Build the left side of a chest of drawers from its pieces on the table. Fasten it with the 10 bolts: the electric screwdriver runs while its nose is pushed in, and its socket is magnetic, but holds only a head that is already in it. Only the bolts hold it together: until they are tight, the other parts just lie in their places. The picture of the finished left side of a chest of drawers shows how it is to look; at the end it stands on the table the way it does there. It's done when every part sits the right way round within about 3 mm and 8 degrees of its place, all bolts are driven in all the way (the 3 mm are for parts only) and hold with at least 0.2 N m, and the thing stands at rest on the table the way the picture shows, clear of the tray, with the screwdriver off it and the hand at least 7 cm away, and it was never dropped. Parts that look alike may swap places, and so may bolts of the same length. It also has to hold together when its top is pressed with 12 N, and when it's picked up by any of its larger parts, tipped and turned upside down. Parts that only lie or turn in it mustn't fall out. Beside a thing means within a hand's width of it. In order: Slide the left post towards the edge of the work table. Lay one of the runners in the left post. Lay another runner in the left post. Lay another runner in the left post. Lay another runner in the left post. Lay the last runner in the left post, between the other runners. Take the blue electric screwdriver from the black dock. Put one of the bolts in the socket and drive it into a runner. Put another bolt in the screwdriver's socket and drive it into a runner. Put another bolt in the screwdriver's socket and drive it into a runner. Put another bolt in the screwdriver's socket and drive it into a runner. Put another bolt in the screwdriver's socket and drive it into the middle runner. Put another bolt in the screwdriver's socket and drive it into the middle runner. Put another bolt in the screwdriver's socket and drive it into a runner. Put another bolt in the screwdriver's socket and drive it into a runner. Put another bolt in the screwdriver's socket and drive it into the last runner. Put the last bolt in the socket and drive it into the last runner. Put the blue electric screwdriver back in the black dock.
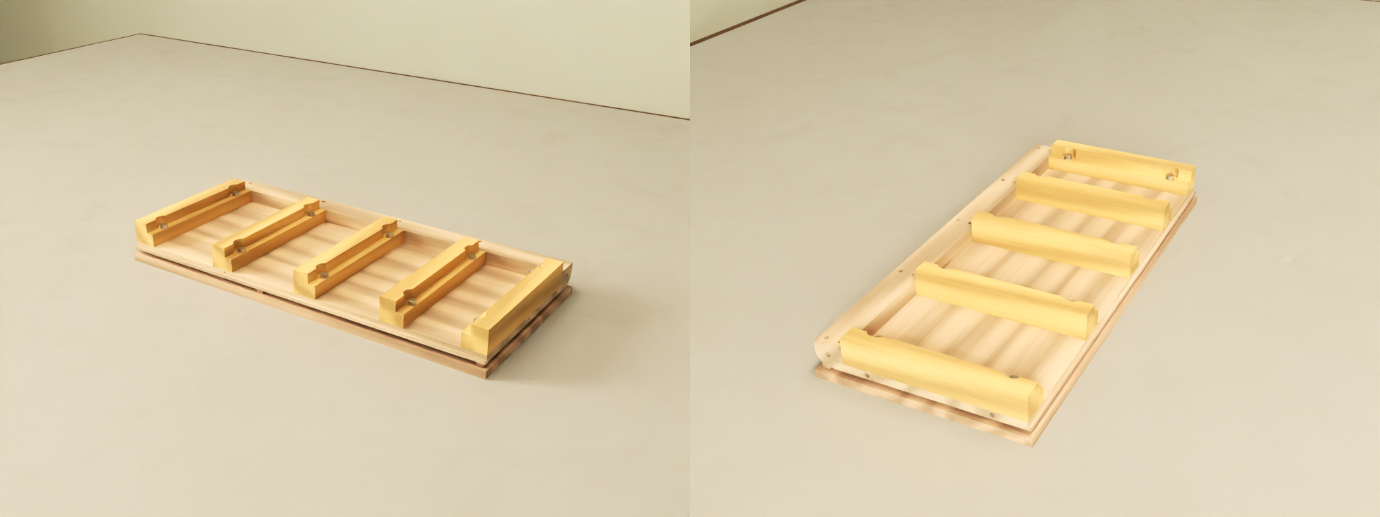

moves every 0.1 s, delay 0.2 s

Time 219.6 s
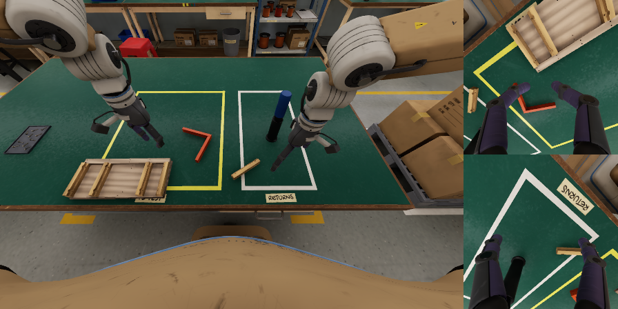C558 R550605313501600500419500441126t500425647i500574647e591512294 L442594318500600501413500549035t500526646i500474646e398507287 E500557

B500547501
B499537501
B499522500
hold
hold
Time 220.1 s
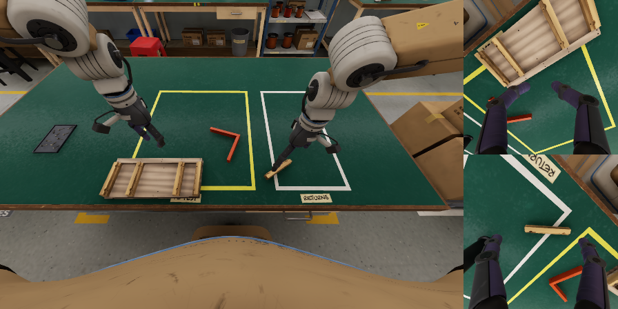C558 R552605312502600500419501441126t500425647i500574647e597512294 L444594318501600501413500549035t500526646i500474646e403506288 E500557

hold
hold
hold
hold
hold
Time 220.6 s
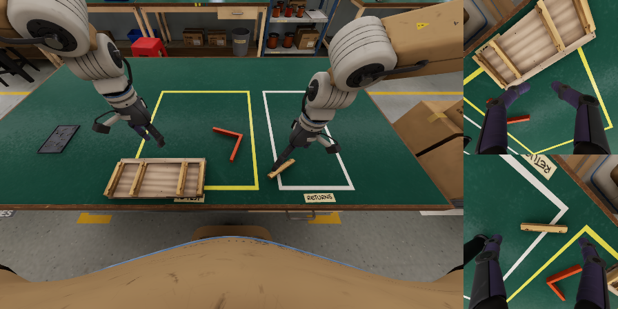C558 R551605312501600500419501441126t500425647i500574647e596512294 L443594318500600501413500549035t500526646i500474646e402506288 E500557

hold
hold
hold
hold
hold
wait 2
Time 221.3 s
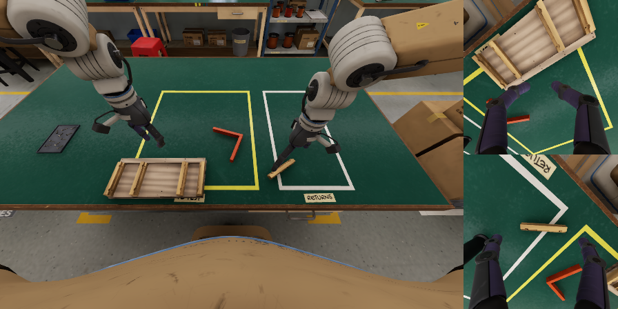C558 R551605313501600500419501441126t500426647i500574647e596512294 L443594318500600501413500549035t500526646i500474646e402506288 E500557

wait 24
Rt500502500i500499500
R500499499500498500500t500504501i500495502
R500500499500495500500t500507502i500489503
R500503498500489500500t500510503i500484504
R499504498500484500500
R499505499500479500500t500506501i500491502
R498506500500474500500
R498507499500471500500t500503500i500495500
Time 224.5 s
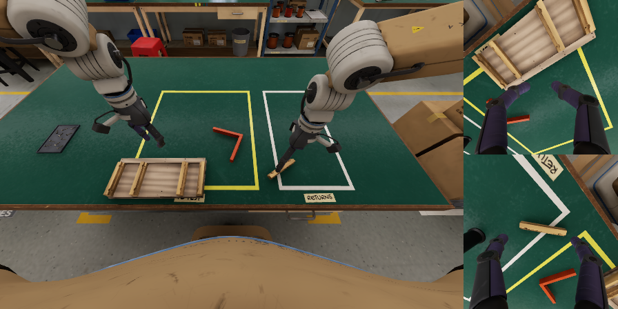C558 R551607312501600500432500427105t500437650i500558651e595513295 L443594318500600501413500549035t500526646i500474646e402506288 E500557

R499508499500470500500t500502499i500496499
R499508499500470501500t500504499i500496499e496501502
R498508499500468501500t500504499i500496499
R498508499501469500500t500506499i500494498
R499508499500469500500t500506499i500495498
